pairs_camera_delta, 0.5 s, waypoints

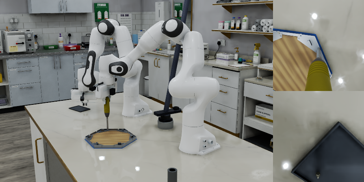R -393 99 2471, 1 97 23, -100 1 3, 11. L -181 60 1961, -2 97 24, 42 -21 88, 34. Camera 707, -2 -97 -23

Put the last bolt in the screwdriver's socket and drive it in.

R: position x=+0 y=+0 z=+0 | L: position x=+0 y=+5 z=+0 rotation rx=-0.3 ry=-0.2 rz=+0.2 grip=-7
